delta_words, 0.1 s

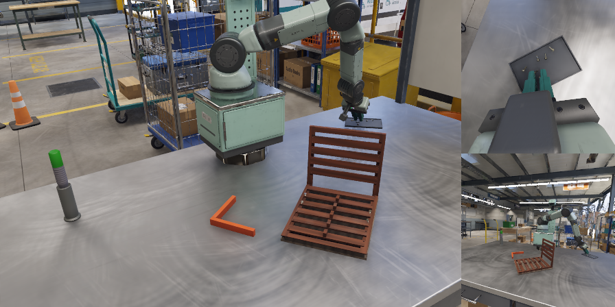R 496 617 1530, 35 78 52, 83 0 -56, 11. Camera 656, -3 44 90, 100 6 0

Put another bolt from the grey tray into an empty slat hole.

R left 1 down 3 near 3 tipaway 5 tipright 3
